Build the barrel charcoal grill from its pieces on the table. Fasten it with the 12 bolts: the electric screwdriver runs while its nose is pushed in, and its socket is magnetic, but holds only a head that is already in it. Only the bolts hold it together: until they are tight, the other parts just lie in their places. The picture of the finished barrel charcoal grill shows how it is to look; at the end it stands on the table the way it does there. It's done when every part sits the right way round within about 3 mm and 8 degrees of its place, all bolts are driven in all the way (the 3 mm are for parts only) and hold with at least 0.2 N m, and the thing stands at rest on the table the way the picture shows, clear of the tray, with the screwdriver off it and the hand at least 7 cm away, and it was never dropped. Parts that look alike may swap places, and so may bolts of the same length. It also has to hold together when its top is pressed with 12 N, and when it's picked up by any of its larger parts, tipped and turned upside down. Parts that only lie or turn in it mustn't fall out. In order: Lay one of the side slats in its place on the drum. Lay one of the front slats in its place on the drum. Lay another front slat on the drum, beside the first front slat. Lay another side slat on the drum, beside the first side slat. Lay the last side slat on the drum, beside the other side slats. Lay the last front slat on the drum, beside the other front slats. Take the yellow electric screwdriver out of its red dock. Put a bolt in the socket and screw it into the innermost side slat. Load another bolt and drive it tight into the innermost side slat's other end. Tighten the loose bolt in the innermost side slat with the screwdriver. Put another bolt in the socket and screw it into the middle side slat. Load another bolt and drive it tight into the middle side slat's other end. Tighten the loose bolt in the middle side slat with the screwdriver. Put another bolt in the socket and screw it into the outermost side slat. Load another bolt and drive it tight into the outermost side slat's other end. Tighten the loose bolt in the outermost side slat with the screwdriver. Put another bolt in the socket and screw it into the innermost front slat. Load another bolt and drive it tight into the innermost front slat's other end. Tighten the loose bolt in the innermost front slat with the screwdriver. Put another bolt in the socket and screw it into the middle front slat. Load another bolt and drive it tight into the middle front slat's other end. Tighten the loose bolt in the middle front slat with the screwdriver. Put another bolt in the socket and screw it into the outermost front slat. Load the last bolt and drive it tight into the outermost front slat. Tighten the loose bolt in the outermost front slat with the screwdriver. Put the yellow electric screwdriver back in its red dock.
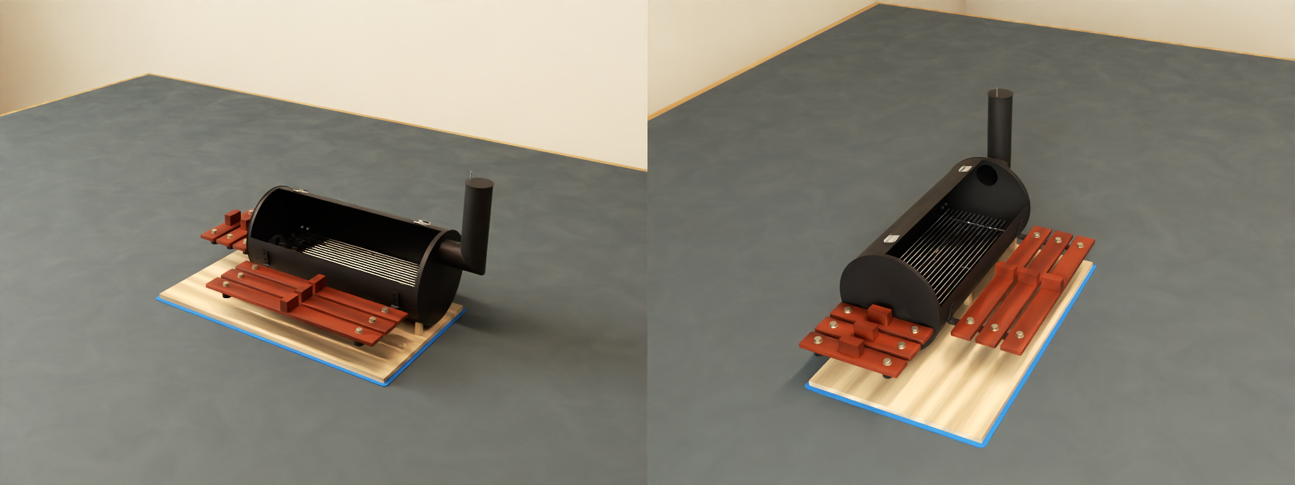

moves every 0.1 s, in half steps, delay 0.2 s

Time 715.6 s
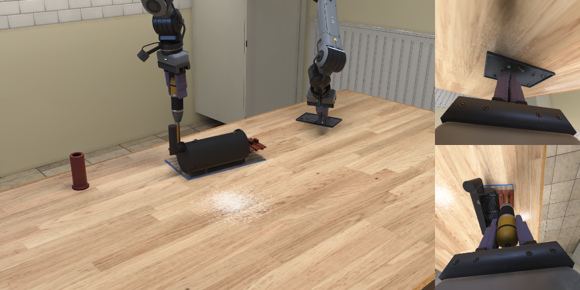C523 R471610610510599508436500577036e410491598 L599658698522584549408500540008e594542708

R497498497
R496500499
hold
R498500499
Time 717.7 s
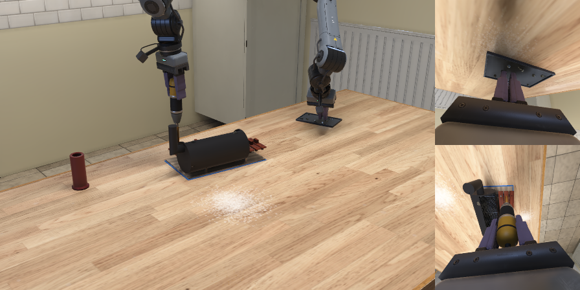C523 R470611609510599508436500577036e410491598 L599658698522584549408500540008e594542708

R500502500
hold
R500500500
hold
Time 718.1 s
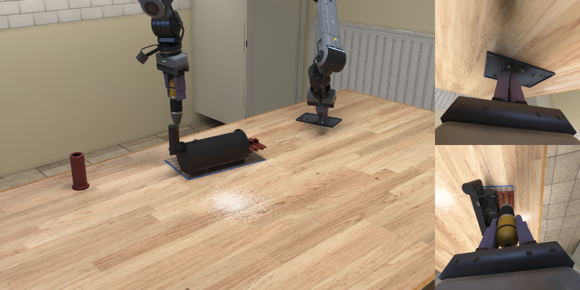C523 R470612610510599508436500577036e411491598 L599658698522584549408500540008e594542708

hold
hold
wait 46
L502504501
L501508503
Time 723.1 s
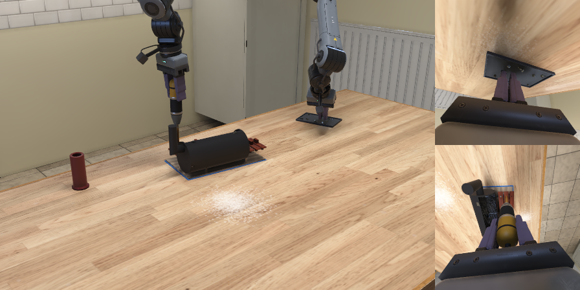C523 R470612610510599508436500577036e411491598 L599658698522584549408500540008e594542708

L500510504
R497500501 L501510503
L501510503
R496498499 L499510502
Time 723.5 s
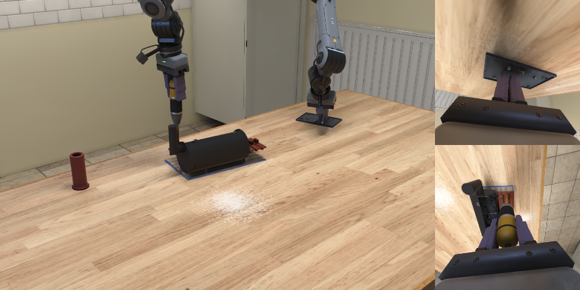C523 R470612610510599508436501577036e411491598 L600661699522584549408500540008e592543708

R497498497 L500508500
R500500496 L501504498500500500492
R503500497 L500504500
hold
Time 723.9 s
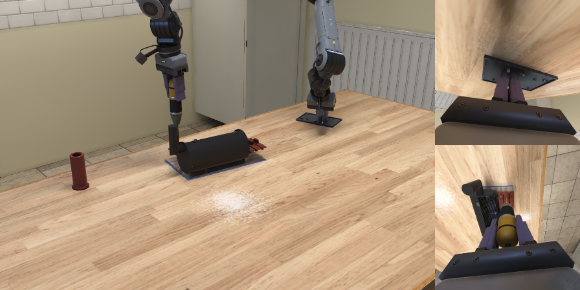C523 R470612609511599508436500577036e410491598 L599662699522584550408500540008e591544707

R502498501
R501498503
hold
R498500499
